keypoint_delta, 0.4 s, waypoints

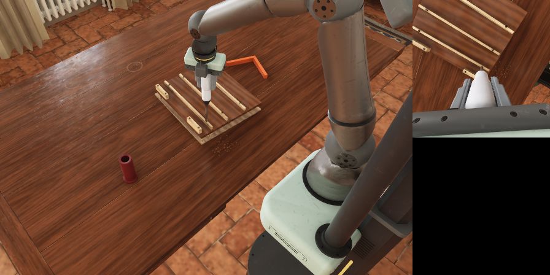R -1 737 820, 4 99 11, 95 0 -30, 34. Base. Camera 963, 0 77 63, 100 0 0

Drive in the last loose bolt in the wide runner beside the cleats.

R499499498509500496490500502
